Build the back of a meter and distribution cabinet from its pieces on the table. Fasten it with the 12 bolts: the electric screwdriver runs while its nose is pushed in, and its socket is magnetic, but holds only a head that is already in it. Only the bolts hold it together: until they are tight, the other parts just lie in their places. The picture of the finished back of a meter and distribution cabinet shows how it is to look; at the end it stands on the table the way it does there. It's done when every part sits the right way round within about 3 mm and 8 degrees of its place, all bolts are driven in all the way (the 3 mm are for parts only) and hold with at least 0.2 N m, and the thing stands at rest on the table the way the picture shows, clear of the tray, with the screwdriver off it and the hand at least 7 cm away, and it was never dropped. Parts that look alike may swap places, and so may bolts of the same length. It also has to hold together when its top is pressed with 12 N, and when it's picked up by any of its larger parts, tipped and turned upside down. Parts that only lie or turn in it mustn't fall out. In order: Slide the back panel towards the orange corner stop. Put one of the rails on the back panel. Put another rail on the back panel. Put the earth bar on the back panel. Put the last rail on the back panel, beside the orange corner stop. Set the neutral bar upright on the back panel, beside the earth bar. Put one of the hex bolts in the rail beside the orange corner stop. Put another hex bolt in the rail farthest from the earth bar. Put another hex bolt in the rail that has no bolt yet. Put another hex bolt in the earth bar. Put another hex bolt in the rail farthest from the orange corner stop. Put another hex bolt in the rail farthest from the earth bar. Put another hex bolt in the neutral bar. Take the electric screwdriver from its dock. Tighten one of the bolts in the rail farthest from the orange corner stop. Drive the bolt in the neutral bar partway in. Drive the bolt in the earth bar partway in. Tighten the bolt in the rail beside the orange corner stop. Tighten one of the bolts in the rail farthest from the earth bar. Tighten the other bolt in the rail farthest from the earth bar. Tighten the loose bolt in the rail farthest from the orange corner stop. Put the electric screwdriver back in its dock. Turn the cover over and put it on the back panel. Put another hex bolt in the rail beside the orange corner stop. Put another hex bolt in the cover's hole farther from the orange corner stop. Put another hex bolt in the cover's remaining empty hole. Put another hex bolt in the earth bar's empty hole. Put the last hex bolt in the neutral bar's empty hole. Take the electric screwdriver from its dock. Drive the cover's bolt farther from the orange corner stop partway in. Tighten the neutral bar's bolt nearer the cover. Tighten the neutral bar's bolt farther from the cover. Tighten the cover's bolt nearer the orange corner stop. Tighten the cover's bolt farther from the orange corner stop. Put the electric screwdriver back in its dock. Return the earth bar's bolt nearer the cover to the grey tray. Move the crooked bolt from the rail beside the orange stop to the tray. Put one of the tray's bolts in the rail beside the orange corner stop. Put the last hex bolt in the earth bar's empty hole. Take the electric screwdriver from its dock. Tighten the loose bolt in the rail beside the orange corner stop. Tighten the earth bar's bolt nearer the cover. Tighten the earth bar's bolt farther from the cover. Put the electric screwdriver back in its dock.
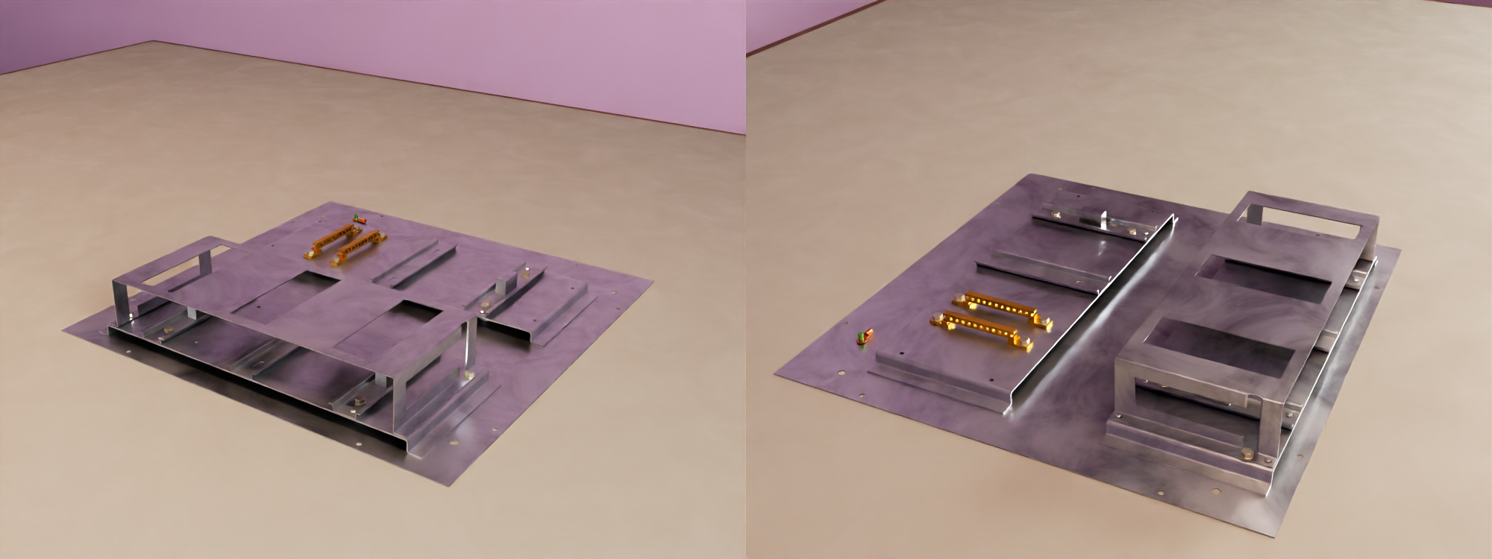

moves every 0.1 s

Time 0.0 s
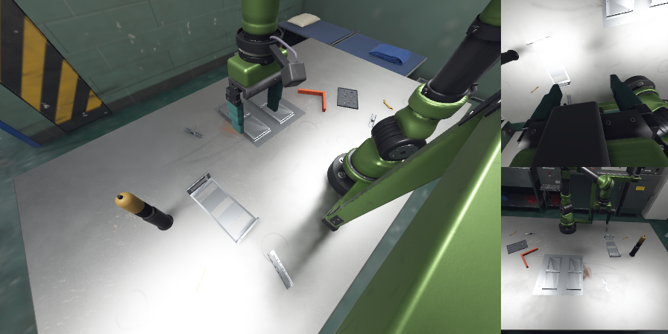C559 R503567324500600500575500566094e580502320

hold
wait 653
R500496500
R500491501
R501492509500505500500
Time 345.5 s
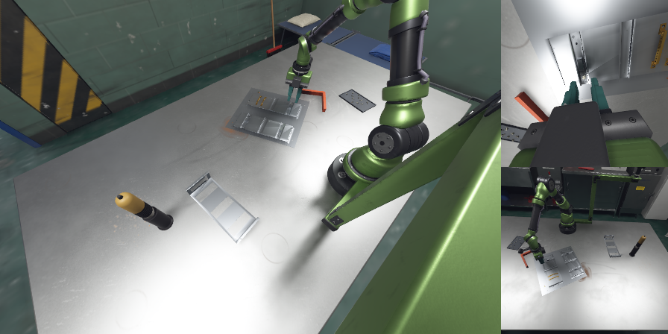C559 R549626420499600499407500537026e573519366

R502497500500502499500
R503493501501505499500
R507491501502512498500
R512492500504520497500e493493488
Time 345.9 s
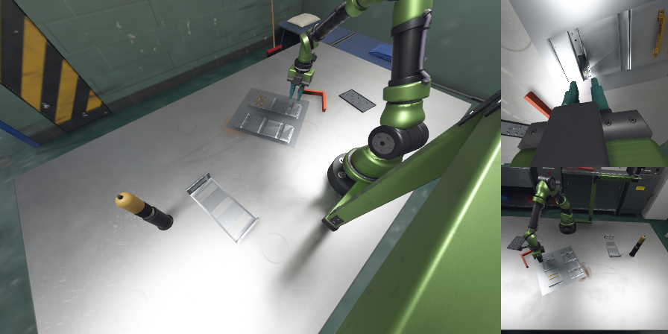C559 R552623420502600501413501550026e572517364

R516493499506527495500
R519492499506532494500
R521492500506534493500
R522494501505534492500
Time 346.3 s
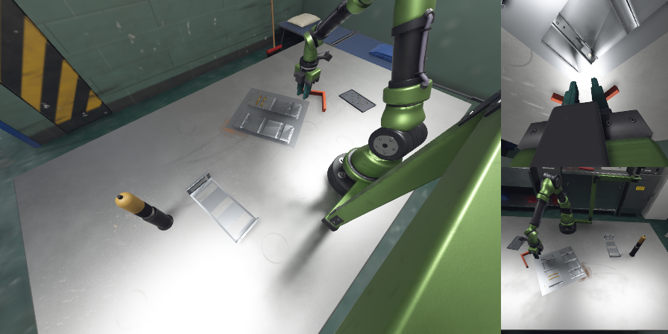C559 R560620420513599507447501585026e568515358

R522495501504534492500
R522495500503535491500
R522496499502535491500
R523496500501534491500
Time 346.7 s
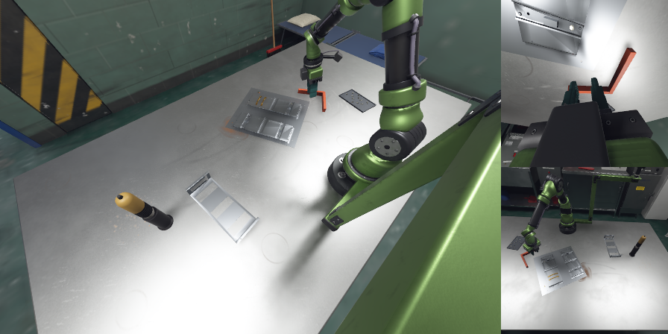C559 R570618420529596500498501600026e563516358

R522497499499534490500
R522498499498535490500
R522498500497535491500
R522498500496534492500
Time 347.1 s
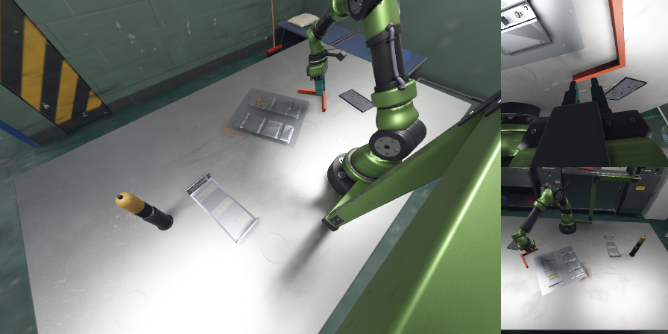C559 R580617420536591478550501587026e559523365

R521499500494534493500
R521499500493534493500e503526528
R521499500493534494500
R521499500493534495500
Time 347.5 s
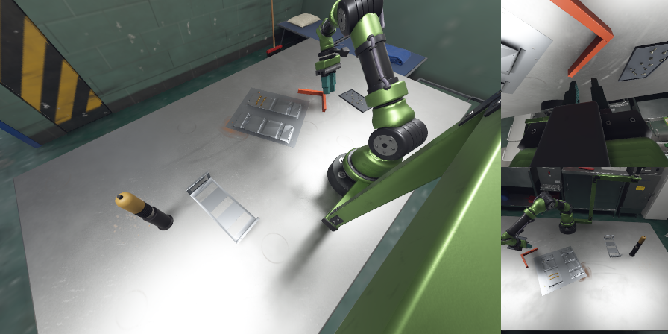C559 R590616420526584452587501550026e561534376

R522500499492535496500
R521501498491535498500
R521501499491534499500
R521501499491534500500
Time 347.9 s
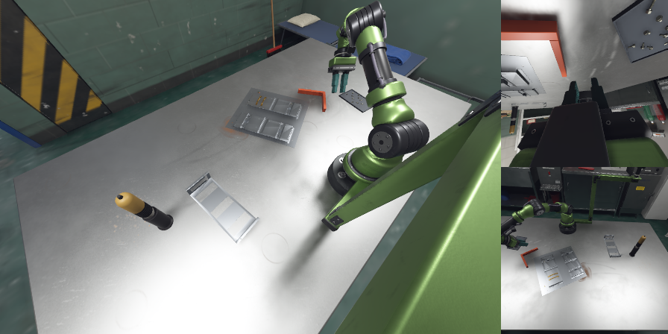C559 R599616420498575434600501498026e574545388

R520502499491535502500
R520502499491535503500
R520502499491534503500
R520503500492534504500e550508499
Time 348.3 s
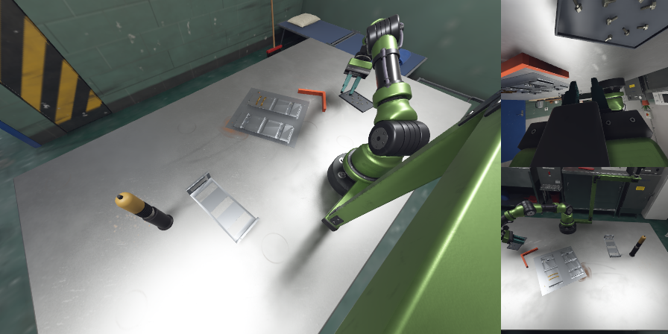C559 R608617419459565436585501447026e593552393

R521503500493535506500e552503494
R521502500494535507500
R520503500494534508500
R521504500495534508500
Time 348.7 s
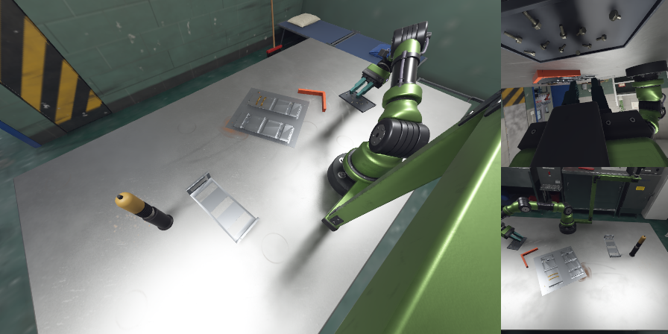C559 R618619419424553462546501411026e612555390

R521505500497535508500
R521506500498535508500
R522507501499534509500
R522508501500533509500
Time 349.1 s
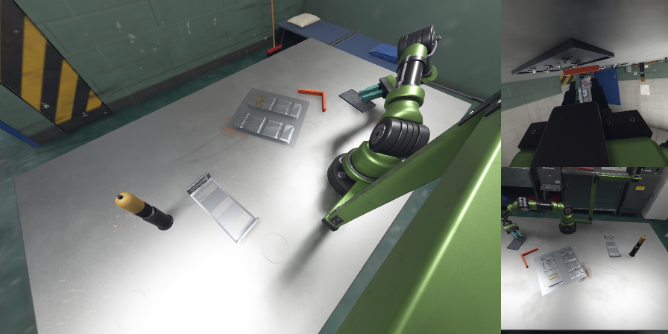C559 R627622420409541506494501400026e619557388

R520508501501529508500
R516507501501523506500
R511509500500515504500
R505510500500508502500
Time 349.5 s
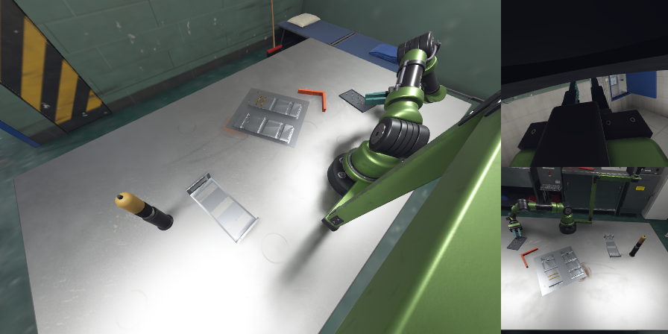C559 R634625420412533534463500407026e622561388

R501507500
hold
R500500500500500500500
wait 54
R500500500500500500492
R500501500
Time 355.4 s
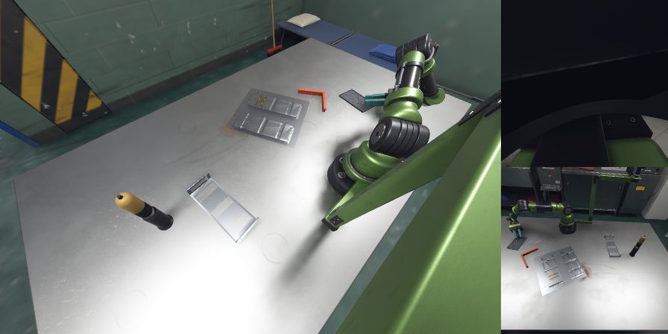C559 R634626420413533536462500407026e622562388

R499502500
R499503500
R499504501500500500494
R499505501
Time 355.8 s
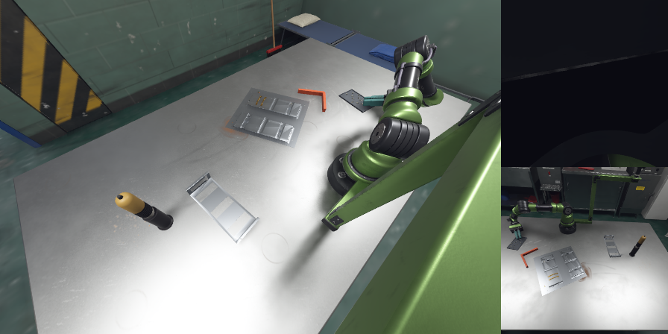C559 R633628420413533536462500407012e622563389

R500505500
R501503500
R500502500
hold
R500502499500499500503
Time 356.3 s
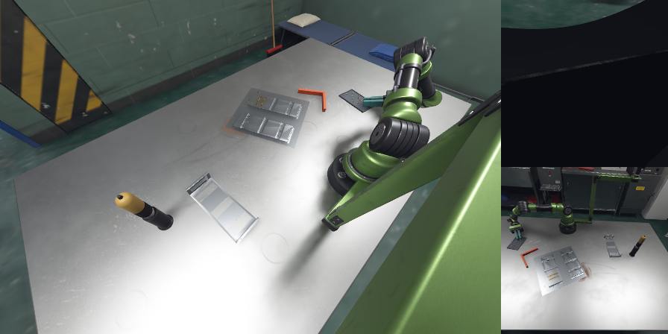C559 R633629420412532536462500407012e622564389

R500502499
hold
hold
R499502499500500499495
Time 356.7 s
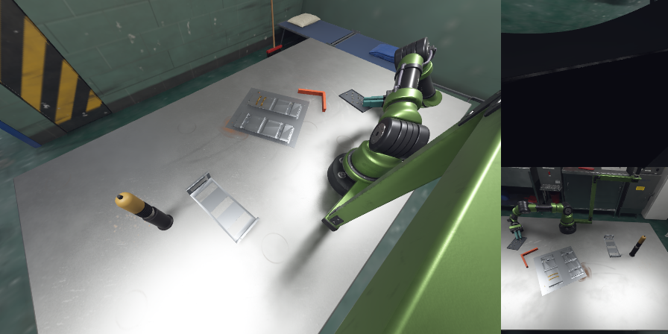C559 R633629420412532535463500407015e622564389

hold
hold
R500502500499500499504
hold
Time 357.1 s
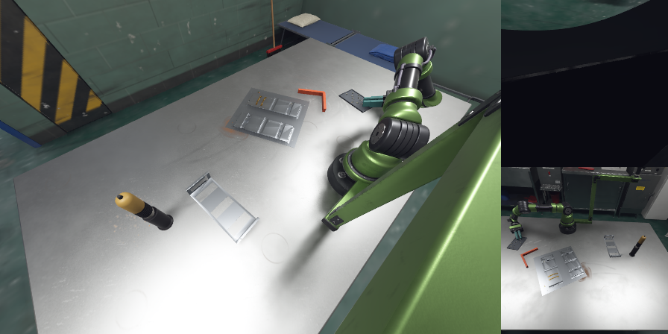C559 R633629420412533536462500407015e622564389

hold
R500502499500500500515
hold
hold
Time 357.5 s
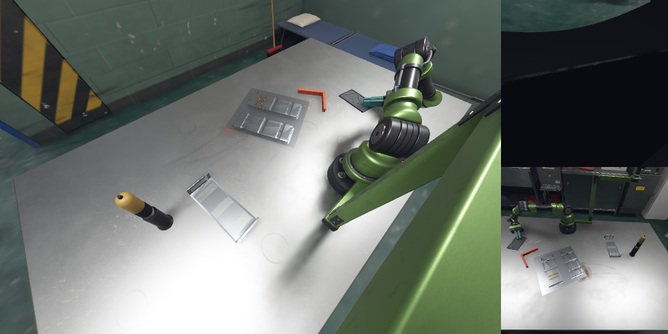C559 R634629420412532536462500407009e622564389

hold
R499502500500500499496
R499502499500500499492
hold
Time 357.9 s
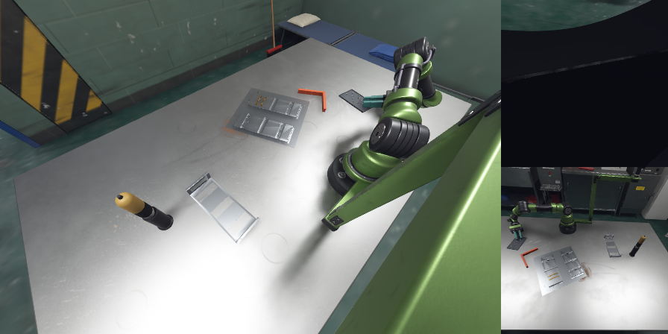C559 R633629420412532536462500408019e622564389

R500502499499499499492
hold
R500502500500500500500
hold
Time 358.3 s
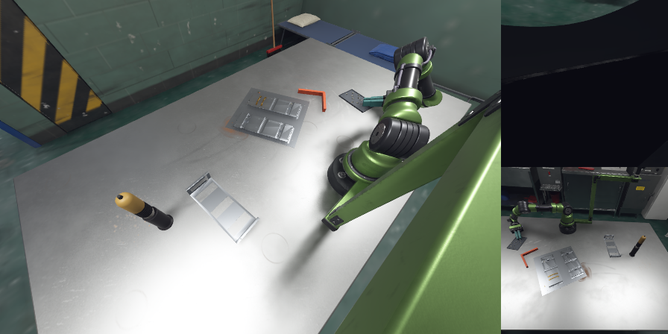C559 R633629420412532536462500407010e622564389

hold
R499502499500500499503
hold
hold
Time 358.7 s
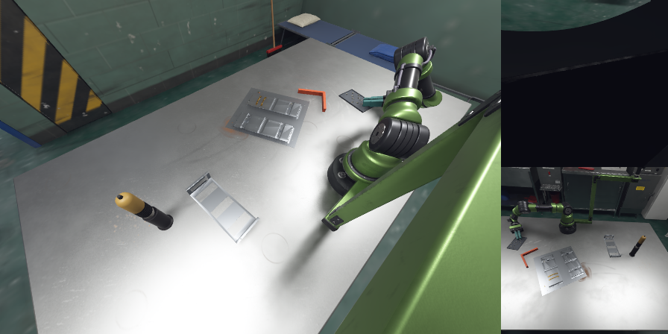C559 R633629420412532536462500407011e622564389

hold
R500502500499500499503
R500502500499500499496
hold
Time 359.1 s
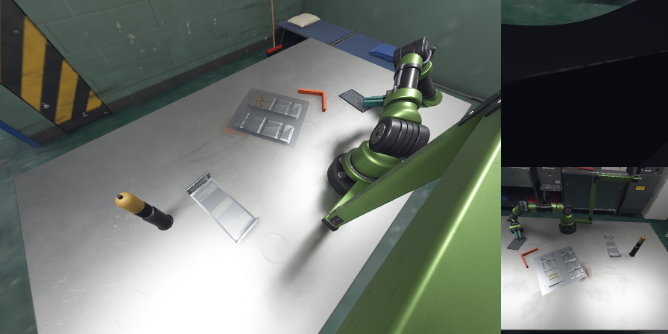C559 R633629420413533536462500407015e622564389

hold
R499502499500499500508
R499502499500499500497
hold
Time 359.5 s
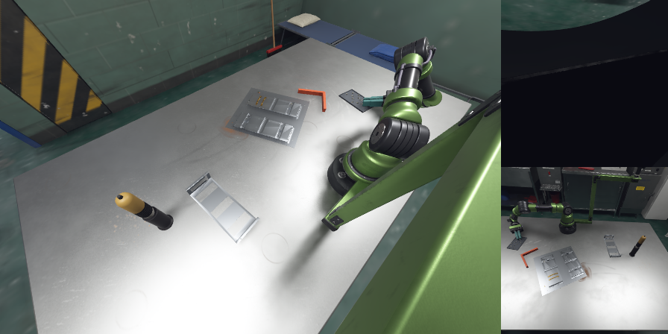C559 R633629420412532535463500407010e622564389

hold
R500502499500500499497
R500502499500500499497
hold
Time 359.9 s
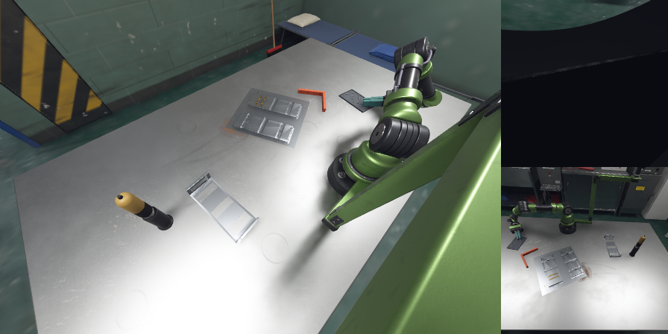C559 R633629420412532535463500407006e622564389

hold
R500502500499500500508
R500502499499500500508
R500502499500500499497
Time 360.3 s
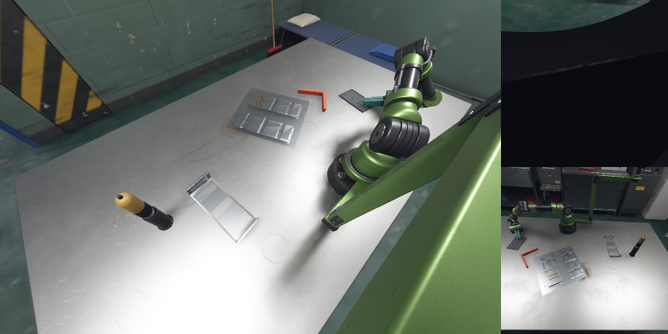C559 R633629420412532535463500407005e622564389

hold
R499502500500500499497
hold
R500500500500500500500
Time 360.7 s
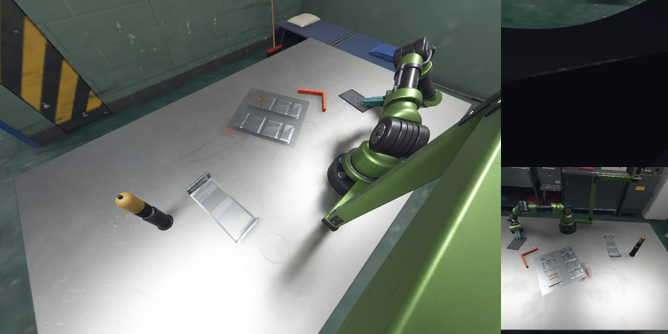C559 R633629420412532536462501407005e622564389

hold
hold
R500500500500500500508
hold
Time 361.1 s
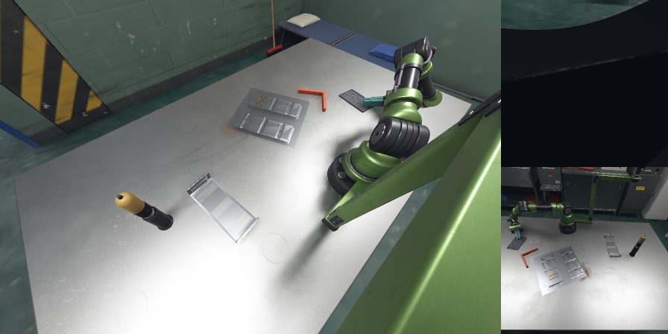C559 R633629420412532536462500407006e622564389

hold
hold
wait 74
R500499500500500500492
R499494499500499499500
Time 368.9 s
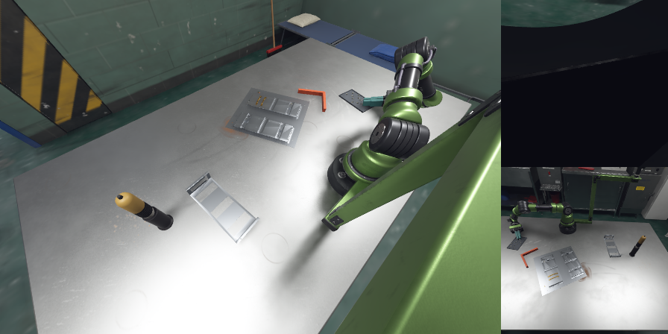C559 R633628420412532536463501407006e622564388

R496490499500496498500
R490489499499489494500
R485490498499482490500
R480491496499476487500
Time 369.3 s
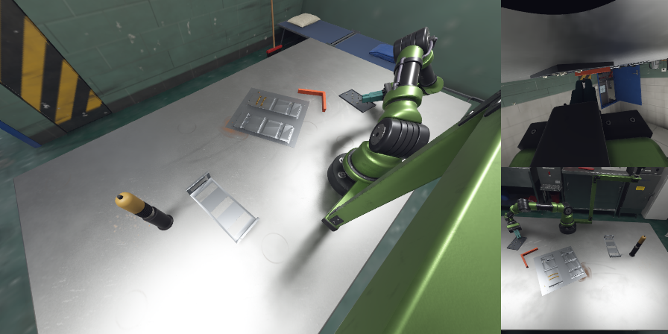C559 R628624419411543517482503402005e618558389

R478492495499472485500
R477492496500470484500e472482502
R477492495501470485500e472478499
R477492495503469485500
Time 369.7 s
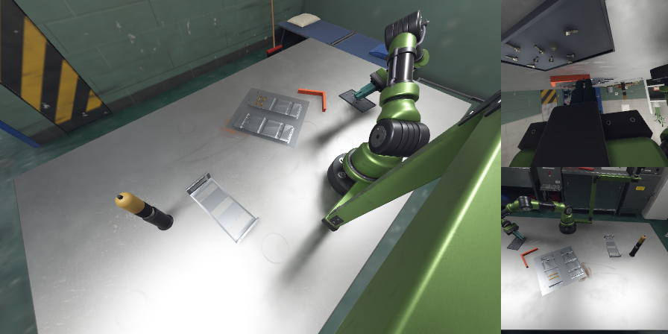C559 R618620417425563479529503404005e605550390

R476494495505469486500
R476495495506469487500
R477496494507468489500
R476497493509468490500
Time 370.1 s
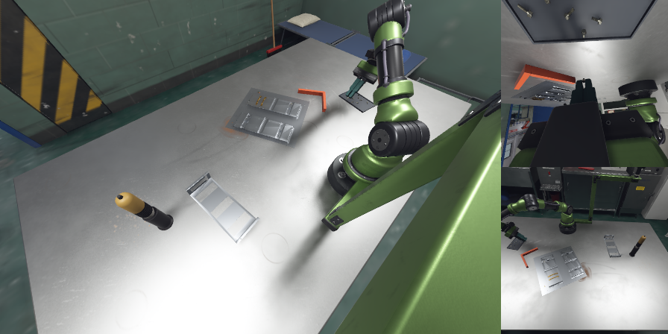C559 R607618415455579457571502430005e587542388

R475497493510468491500
R474497493510468493500
R474497493510468495500
R475497492510468496500
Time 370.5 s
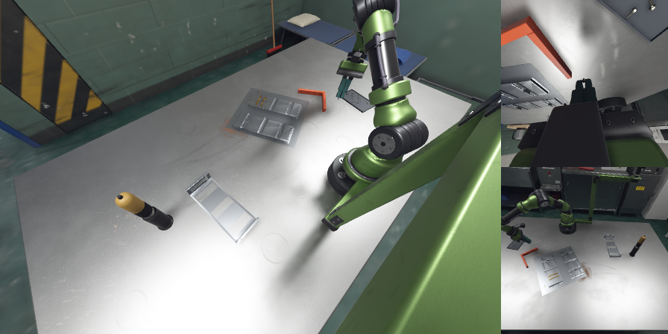C559 R596617411486589456596502472005e569533378

R476498492511467497500e470480469
R475498492511467499500
R475498492510467501500
R475499493509467502500
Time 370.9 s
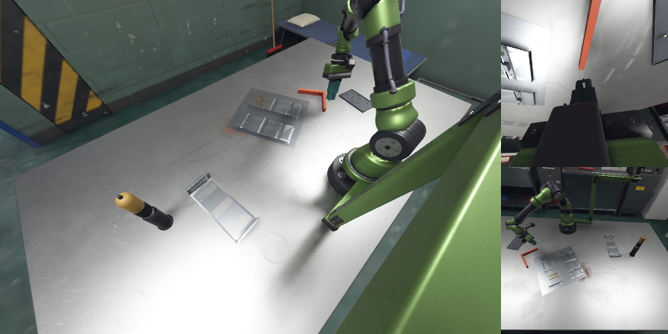C559 R585616408506595470597502524005e559523364

R475499493508467502500
R476500492507467503500
R476500491506467504500
R476500490506467505500e506485475
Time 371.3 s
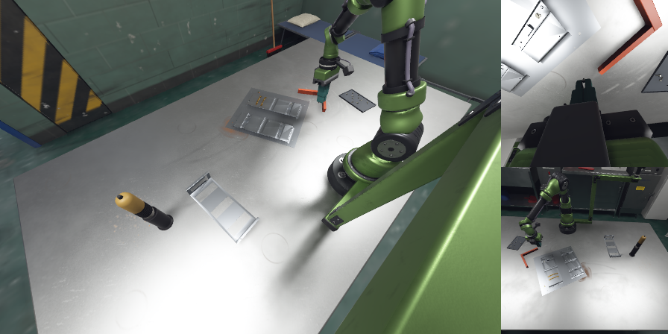C559 R574616404512598486573501569005e559515351

R476500490505467505500
R476500490503466505500
R476501490502466505500
R475502489502466505500
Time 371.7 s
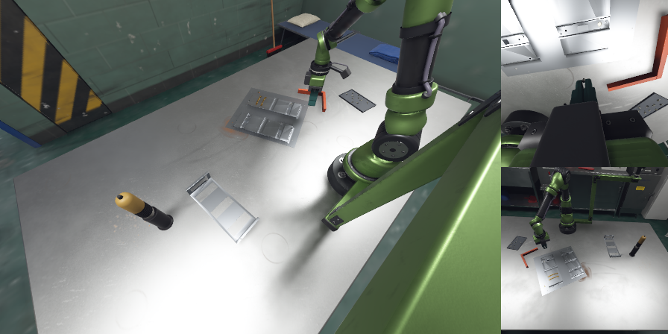C559 R563616399509600497528501596005e563509343

R475502488501466505500
R476503488500466505500
R477503489500466505500
R478503489500466504500
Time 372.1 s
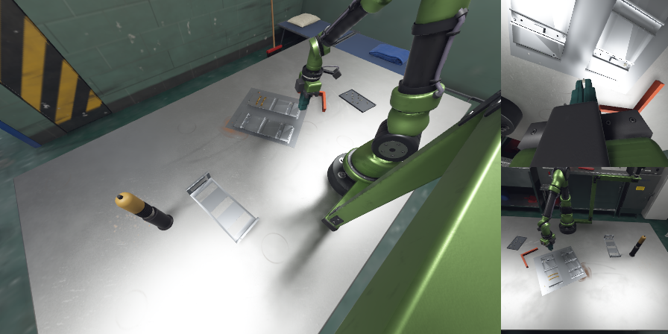C559 R552618394502600500475500597005e567507340

R478505488499466503500
R477507488499466502500
R478508487499466502500
R479508487499466502500e493503501
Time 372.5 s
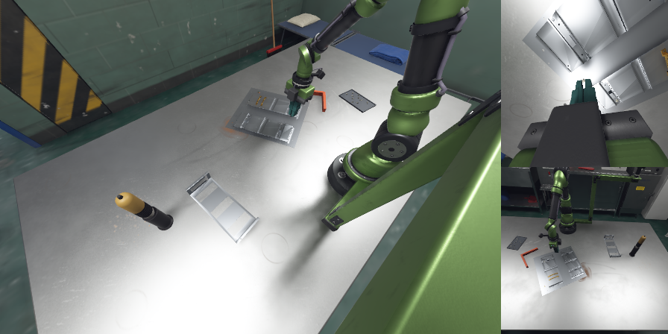C559 R543621389499600499429500571005e567507340

R480508488499468501500
R482508490499473501500
R487508493499480501500
R492509495500488500500
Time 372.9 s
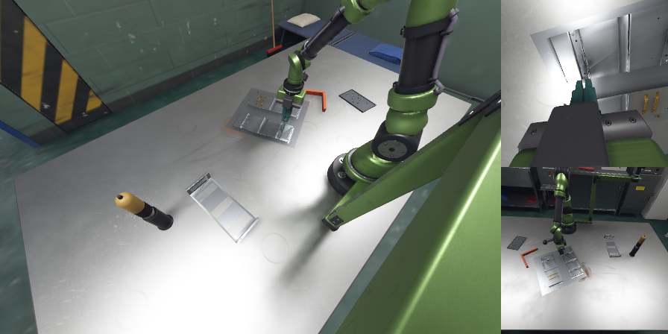C559 R536624385499600498408500540005e564509341

R496509497500495500500
R499505499500498500500
hold
hold
R500500500
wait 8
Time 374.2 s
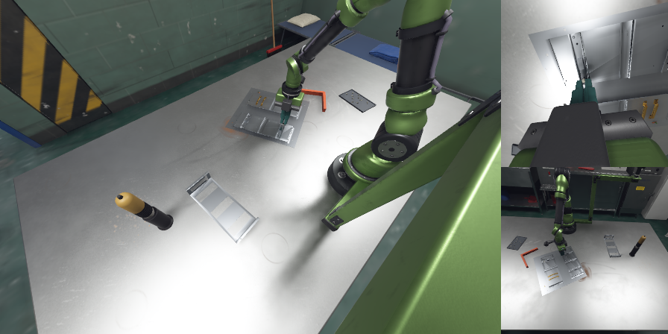C559 R535626384499600498407500537005e562510342

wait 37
R500501500
R500503500
R499504500
R499504501
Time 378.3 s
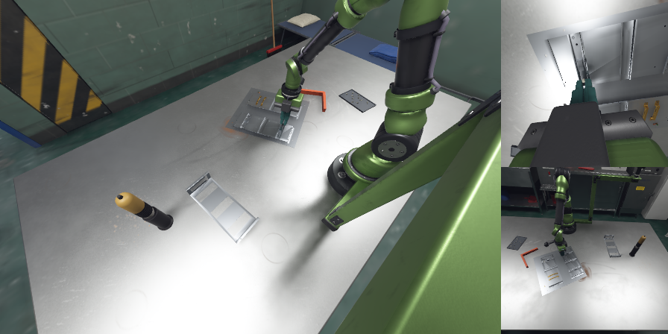C559 R535628384499600498407500537005e562510343

R500503501
hold
hold
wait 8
R500501500
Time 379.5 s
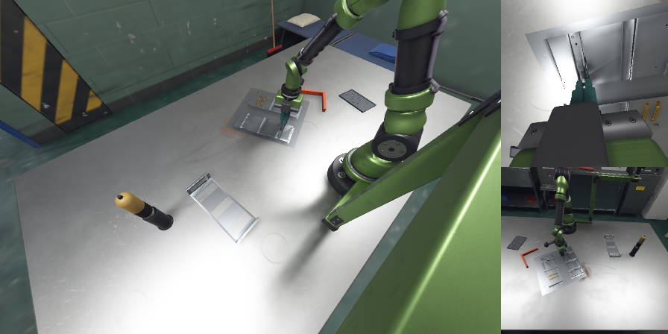C559 R535628384499600498407500537005e561511344

R500502500
R500503500
hold
R500501500
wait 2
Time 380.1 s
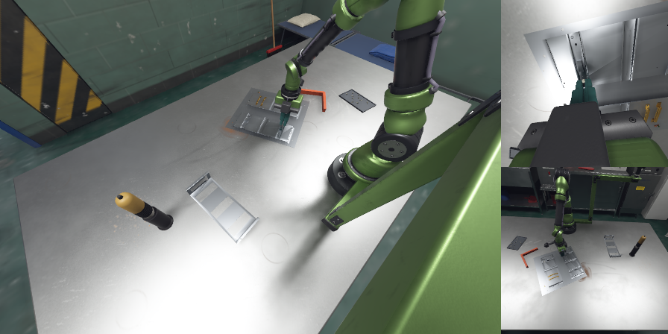C559 R535629384499600498407500537005e561511344

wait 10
R501502500
hold
R501502501
R500502501
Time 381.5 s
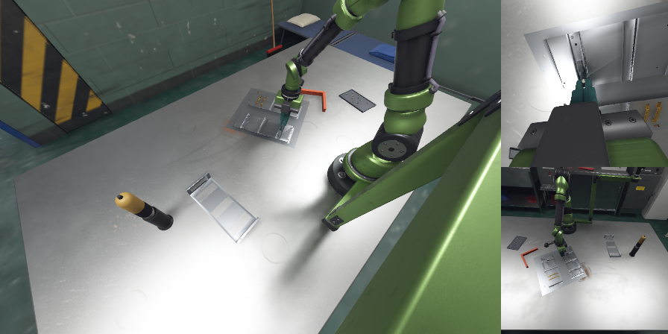C559 R535629384499600498407500537005e561511344

hold
R499502501
R499501500
hold
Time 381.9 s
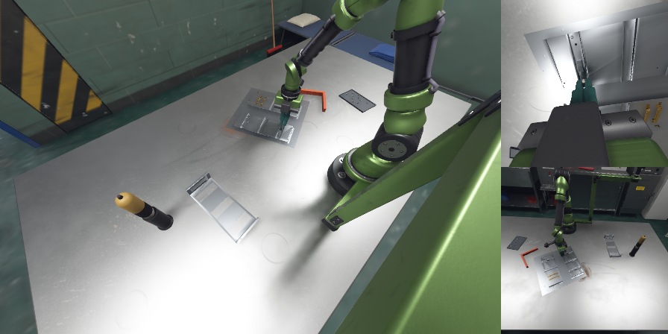C559 R535629384500600498407500537005e561511344

R500501499
hold
R500501500
hold
